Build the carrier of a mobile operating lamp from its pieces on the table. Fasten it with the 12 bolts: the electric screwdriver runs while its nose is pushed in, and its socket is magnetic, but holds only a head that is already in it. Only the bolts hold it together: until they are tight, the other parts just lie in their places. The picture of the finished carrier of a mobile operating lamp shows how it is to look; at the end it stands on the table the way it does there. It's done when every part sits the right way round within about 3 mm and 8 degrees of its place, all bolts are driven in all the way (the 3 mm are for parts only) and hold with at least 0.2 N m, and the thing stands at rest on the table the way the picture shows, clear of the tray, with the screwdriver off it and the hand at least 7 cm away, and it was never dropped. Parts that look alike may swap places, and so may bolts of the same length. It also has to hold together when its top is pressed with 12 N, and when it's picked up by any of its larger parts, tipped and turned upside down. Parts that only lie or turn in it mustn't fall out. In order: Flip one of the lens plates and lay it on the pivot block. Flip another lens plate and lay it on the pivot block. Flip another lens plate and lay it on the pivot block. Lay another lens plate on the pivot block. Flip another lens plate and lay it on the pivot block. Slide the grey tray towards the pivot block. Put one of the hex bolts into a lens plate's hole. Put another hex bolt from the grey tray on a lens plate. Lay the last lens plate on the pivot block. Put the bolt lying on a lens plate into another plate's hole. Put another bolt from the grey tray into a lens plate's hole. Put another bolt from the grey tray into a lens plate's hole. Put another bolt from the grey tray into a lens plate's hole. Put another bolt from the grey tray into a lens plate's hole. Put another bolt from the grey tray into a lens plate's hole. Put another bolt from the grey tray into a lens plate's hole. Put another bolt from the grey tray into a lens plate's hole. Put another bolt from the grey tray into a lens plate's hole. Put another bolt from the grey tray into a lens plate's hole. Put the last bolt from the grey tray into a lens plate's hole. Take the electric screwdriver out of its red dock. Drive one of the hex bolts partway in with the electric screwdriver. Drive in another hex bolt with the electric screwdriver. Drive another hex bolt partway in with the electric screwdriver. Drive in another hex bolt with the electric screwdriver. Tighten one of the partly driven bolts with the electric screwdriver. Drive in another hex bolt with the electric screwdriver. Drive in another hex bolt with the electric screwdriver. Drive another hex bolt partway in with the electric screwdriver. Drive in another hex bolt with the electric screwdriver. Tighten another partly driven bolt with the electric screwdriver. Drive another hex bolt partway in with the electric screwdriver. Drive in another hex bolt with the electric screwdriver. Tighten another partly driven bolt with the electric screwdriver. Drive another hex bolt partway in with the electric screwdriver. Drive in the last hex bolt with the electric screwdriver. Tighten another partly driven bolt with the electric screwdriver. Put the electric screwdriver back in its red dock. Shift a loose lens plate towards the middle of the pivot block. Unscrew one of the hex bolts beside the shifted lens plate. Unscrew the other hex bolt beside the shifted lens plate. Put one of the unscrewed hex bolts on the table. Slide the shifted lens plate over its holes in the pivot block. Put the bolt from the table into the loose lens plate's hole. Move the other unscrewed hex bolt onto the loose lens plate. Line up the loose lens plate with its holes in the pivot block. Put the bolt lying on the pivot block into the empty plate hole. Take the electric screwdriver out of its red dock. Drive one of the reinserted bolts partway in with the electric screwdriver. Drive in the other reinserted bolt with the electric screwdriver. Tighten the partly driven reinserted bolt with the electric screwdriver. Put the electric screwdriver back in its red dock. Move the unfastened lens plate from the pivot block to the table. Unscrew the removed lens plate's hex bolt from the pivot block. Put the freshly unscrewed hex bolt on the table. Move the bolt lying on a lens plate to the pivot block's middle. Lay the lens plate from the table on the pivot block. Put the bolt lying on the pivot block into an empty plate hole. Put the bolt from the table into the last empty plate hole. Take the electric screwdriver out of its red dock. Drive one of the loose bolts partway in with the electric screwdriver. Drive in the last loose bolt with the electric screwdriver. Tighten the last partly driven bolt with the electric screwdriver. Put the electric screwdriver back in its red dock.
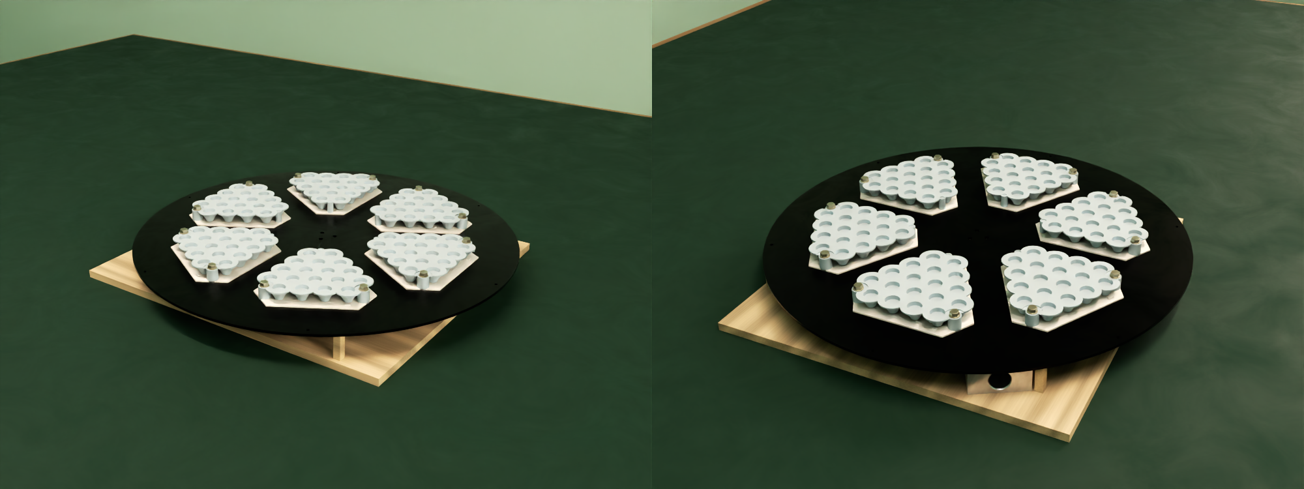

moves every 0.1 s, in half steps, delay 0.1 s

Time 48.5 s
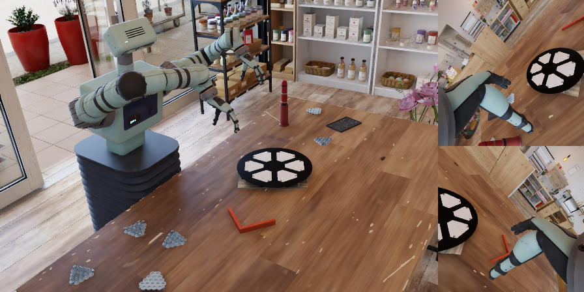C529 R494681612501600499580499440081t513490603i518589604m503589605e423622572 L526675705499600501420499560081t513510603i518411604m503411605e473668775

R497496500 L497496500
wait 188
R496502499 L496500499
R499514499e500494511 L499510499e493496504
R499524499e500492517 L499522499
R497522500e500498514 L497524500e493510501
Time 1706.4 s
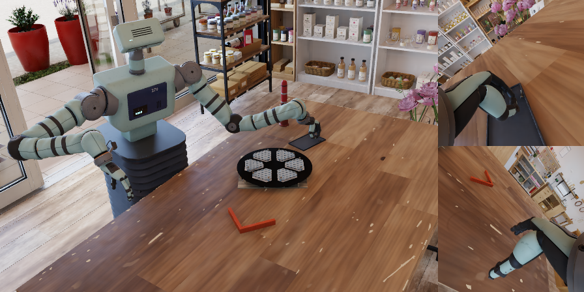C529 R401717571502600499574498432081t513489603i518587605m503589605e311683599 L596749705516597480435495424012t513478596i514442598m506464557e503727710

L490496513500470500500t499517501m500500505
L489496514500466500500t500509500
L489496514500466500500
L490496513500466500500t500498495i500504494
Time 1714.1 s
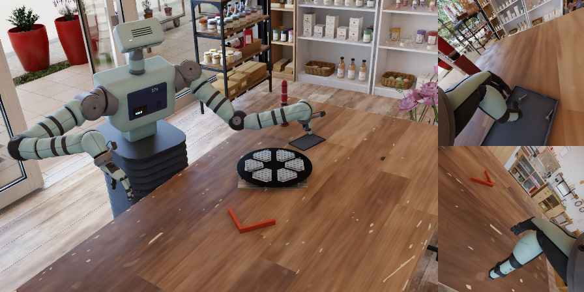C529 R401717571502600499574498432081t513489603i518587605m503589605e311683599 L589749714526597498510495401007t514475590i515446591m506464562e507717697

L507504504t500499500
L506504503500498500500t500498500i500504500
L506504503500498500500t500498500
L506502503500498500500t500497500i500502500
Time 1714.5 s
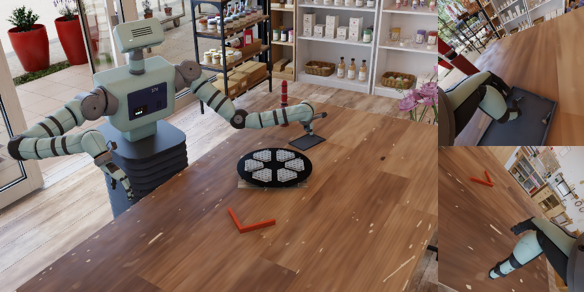C529 R401717571502600499574498432081t513489603i518587605m503589605e311683599 L590750714526597499512496401003t514473590i515450591m506464562e509716698

L507504501500498500500
L506506500500498500500t500500499i500502499
L503506503t501497498i501504498m500500498
L501506504t501495497i501506497m500500497
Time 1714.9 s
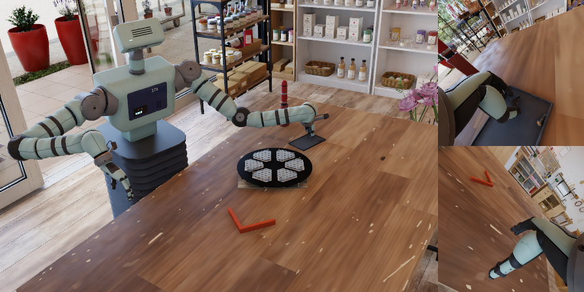C529 R401717571502600499574498432081t513489603i518587605m503589605e311683599 L592752714525597499513496401000t515471590i516452591m506464562e511714699

L500508503
L499508499t499501502i499497502m500500502
L497508500t499502502m500500502
L499496501i499495503
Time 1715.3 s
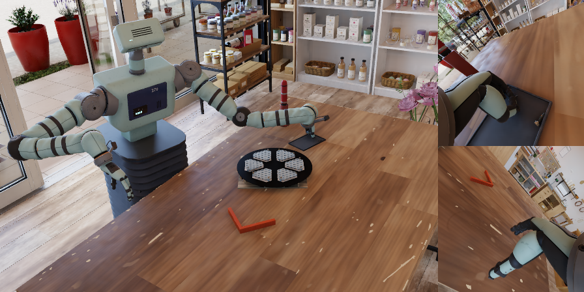C529 R401717571502600499574498432081t513489603i518587605m503589605e311683599 L592754714526597499513496401000t515469590i516454590m506464561e511714699

Lt500501501i499496502m499499501
hold
L499498501i500499500m500500501
hold
Li500501500
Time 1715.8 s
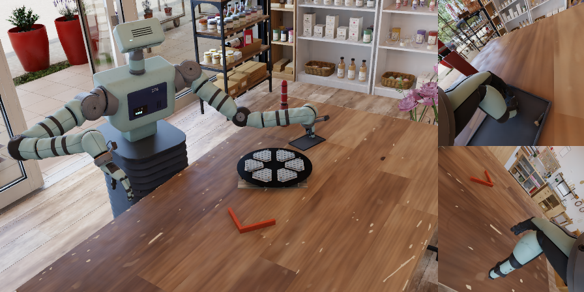C529 R401717571502600499574498432081t513489603i518587605m503589605e311683599 L592754714526597499513496401000t515470591i515451592m506464563e511714699

hold
L499498501
L499500501
L497502500
L497502497
L499504496
L500504494i500499500
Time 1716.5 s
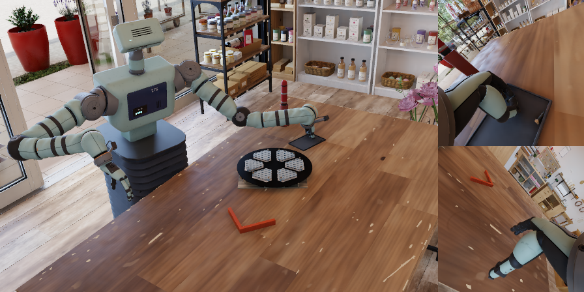C529 R401717571502600499574498432081t513489603i518587605m503589605e311683599 L592754714526597500513496401000t515469590i515452591m506464563e511714699

L501504493
L501504493
L501504493t500502501i500500501
L500504494
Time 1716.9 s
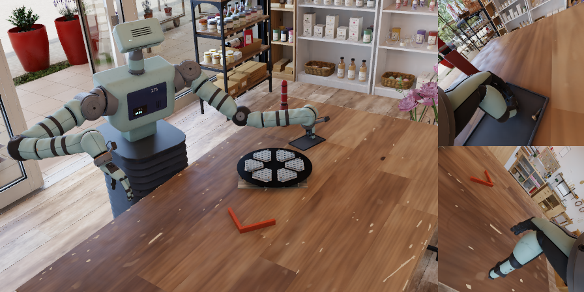C529 R401717571502600499574498432081t513489603i518587605m503589605e311683599 L592754712526597500513496401000t515469590i515451591m506464563e511713698

Lt499502501
L500504497t499502501
Lt499502501
Li499500501
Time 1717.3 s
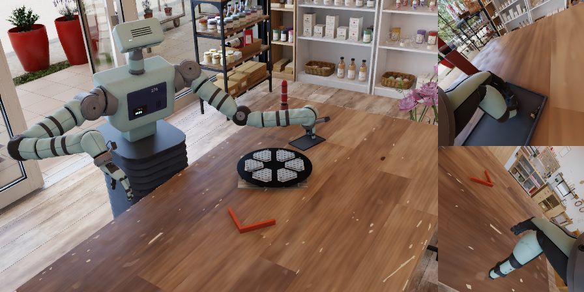C529 R401717571502600499574498432081t513489603i518587605m503589605e311683599 L592754712526597500513496401000t515469590i516451591m506464563e512713698

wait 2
Li500500502
Lt500500501i500501501
Lt500496501i500505501
hold
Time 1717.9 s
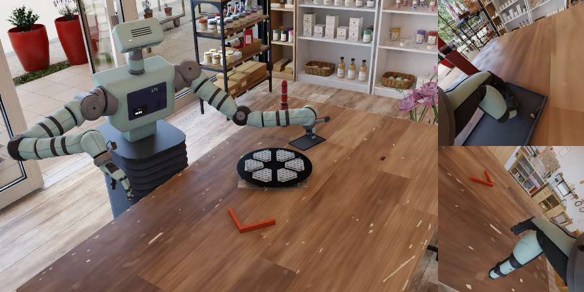C529 R401717571502600499574498432081t513489603i518587605m503589605e311683599 L592754712526597500513496401000t515469590i515452592m506464563e512713698

Lt500496500i501505500
Lt500499500i500501500
Lt500499499i500502499m500500499
Lt500498498i500503498m500500498
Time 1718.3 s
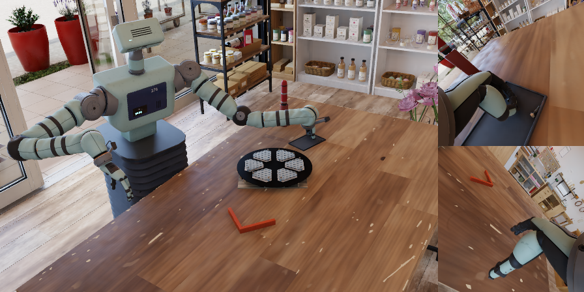C529 R401717571502600499574498432081t513489603i518587605m503589605e311683599 L592754712526597500513496401000t515467590i516456592m506464562e512713698

Lm500500497
Lm500500497
Lt501496499i501503499m500500497
Lt501496498i501504498m500500497
Lt501495498
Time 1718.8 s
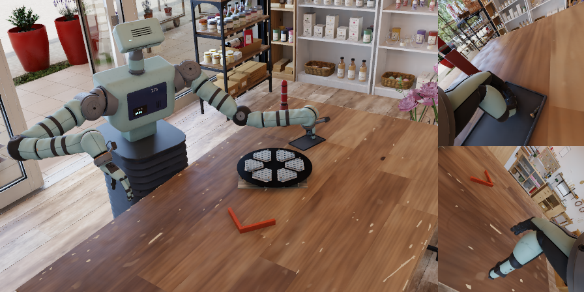C529 R401717571502600499574498432081t513489603i518587605m503589605e311683599 L592754712526597500513496401000t515467590i516456591m506464559e511713698

Li501505498m500500497
hold
Lm500500497
hold
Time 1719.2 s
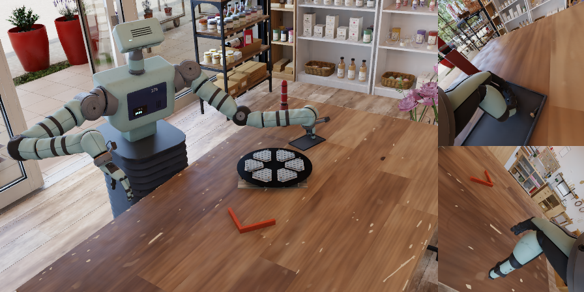C529 R401717571502600499574498432081t513489603i518587605m503589605e311683599 L592754712526597500513496401000t515467590i517456591m506464555e511713698

Lm500499498
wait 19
Lt501495498
hold
hold
hold
hold
hold
hold
hold
hold
Lt502494497
Lt501497499i500503499
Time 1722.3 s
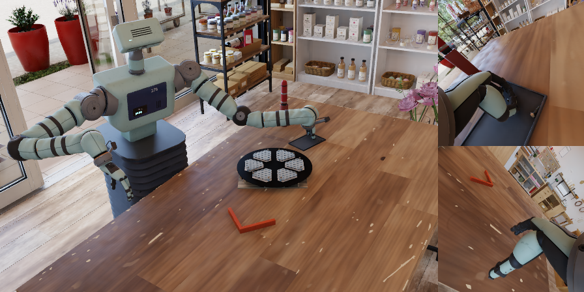C529 R401717571502600499574498432081t513489603i518587605m503589605e311683599 L592754712526597500513496401000t515467590i517456591m506463553e511713698

L500502500t499500500i500501500
L500500500t500501500i500499500
Lt500502500i500498500
L499500501t500503500i500497500
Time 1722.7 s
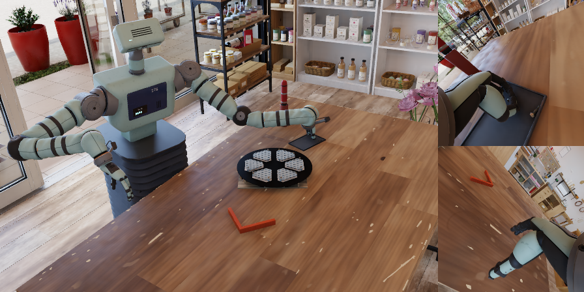C529 R401717571502600499574498432081t513489603i518587605m503589605e311683599 L592754712526597500513496401000t515467590i517456591m506463553e511713698

L497496500t500504500i500496500
L497494500t500504500i500496500
Li500496500m500500501
L497496503t500500501i499497501m500501505
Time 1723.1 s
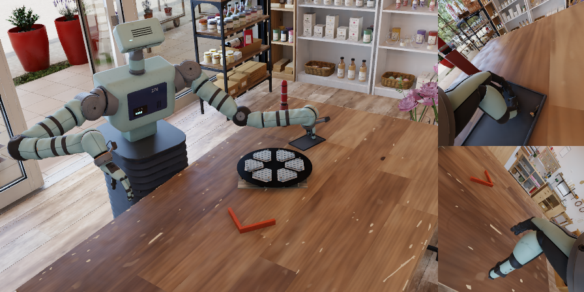C529 R401717571502600499574498432081t513489603i518587605m503589605e311683599 L592754711526597499513496401002t515471590i517451591m506463553e511713698

L494496503t500500501m500501506
Li499499501m500501506
L496498501i499500500m500500505
Li499500500
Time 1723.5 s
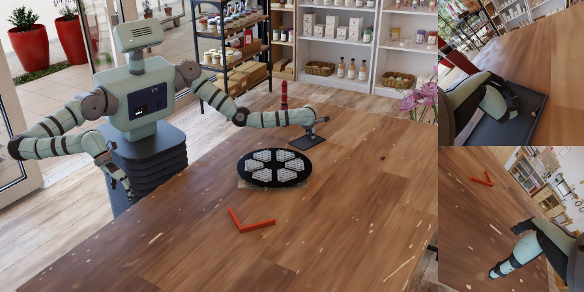C529 R401717571502600499574498432081t513489603i518587605m503589605e311683599 L592754711526597499513496401002t515472591i516450592m506464560e510714698

hold
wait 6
L500500503
L500502503
L499498501
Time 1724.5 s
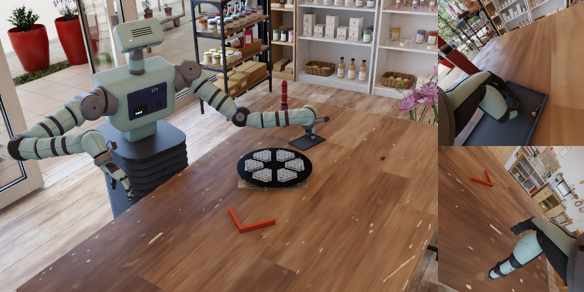C529 R401717571502600499574498432081t513489603i518587605m503589605e311683599 L592754712526597499513496401002t515471590i515450591m506464562e511714698

Lt499500500
hold
Li499500500
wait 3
L499500501
L500504503
hold
hold
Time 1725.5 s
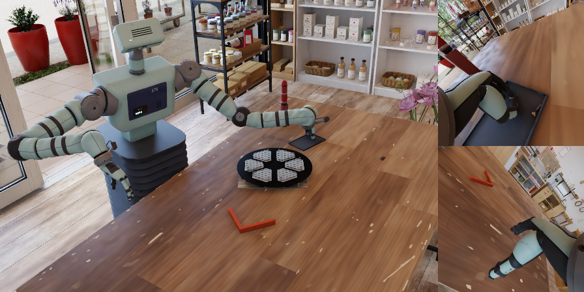C529 R401717571502600499574498432081t513489603i518587605m503589605e311683599 L592754712526597499513496401002t515471590i515450591m506464562e511714698

L500504500
Lt500497499i500502499m500500499
Lt501495498i501505498m500500497
Lt501495498
Lt501496499i501504499m500500497
L500500503m500500497
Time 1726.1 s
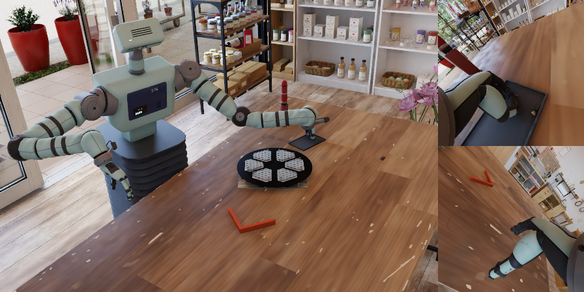C529 R401717570502600499574498432081t513489603i518587605m503589605e311683599 L592755711526597499513496401000t515467588i516454589m506464559e511714698

Lt500500501i500500501
Lt500499500i500501500m500500497
Lt500498500i500502500
Lt500499500i500501501m500499498
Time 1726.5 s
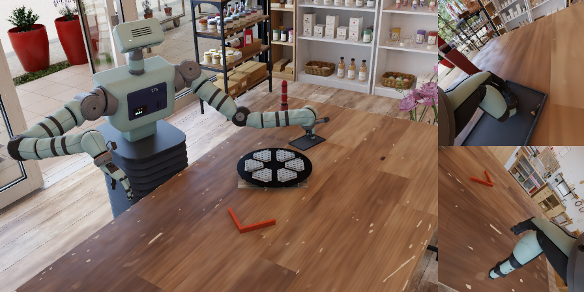C529 R401717571502600499574498432081t513489603i518587605m503589605e311683599 L592754711526597499513496401000t515467589i516455589m506463556e511714698

Lm500499500
Lt500498500
Li500501500
hold
hold
Lm500501501
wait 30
L499498501
L497494503m500499499
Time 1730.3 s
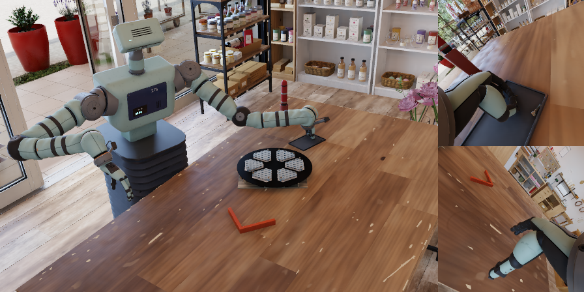C529 R401717571502600499574498432081t513489603i518587605m503589605e311683599 L592754711526597499513496401000t515466589i516455590m506463556e511714698

L499488504500502500500
L500484503500504503500
L499486501500508506500
L499490501501514507500
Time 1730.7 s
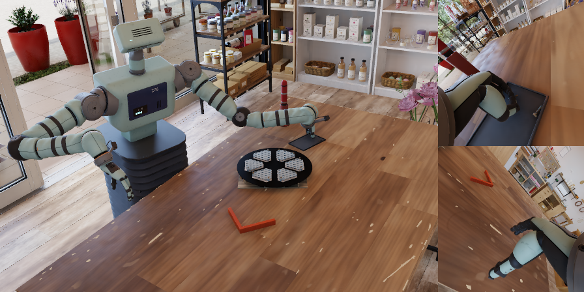C529 R401717571502600499574498432081t513489603i518587605m503589605e311683599 L592752712523597498510496401000t515466589i516455591m506463555e511714697

L500492500503516509500
L501492501501516510500t500499500m500500501
L500492503501516510500
L500492503501516510500
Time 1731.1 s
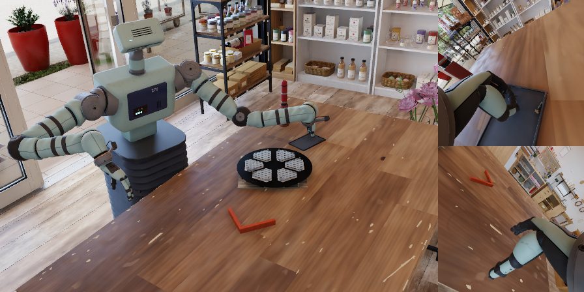C529 R401717571502600499574498432081t513489603i518587605m503589605e311683599 L592751712516599498497498400000t515466590i516455591m506463556e511714698

L500494503500516508500
L499494501500516508500
L499494501501516510500m500501501
L500492503503516509500
